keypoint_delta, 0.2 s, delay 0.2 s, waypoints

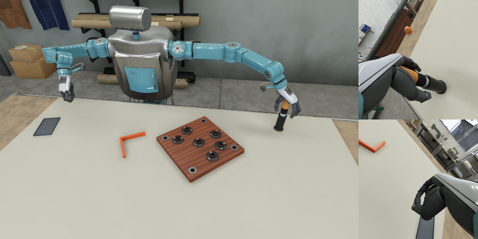R -596 646 977, 0 100 -1, 0 -1 -100, 0, tips 18 41 105, 20 52 108, 7 44 64. L 506 682 879, 6 100 7, -76 0 65, 62, tips 15 -8 124, 24 -85 126, 6 -86 125. Base. Camera 1550, -2 63 78, 100 3 0

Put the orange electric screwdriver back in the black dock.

R500500500500500500500500500t501502499i500498499m500500500 L501484501503499496496499501t500500500i500500500m500500500 B500500500
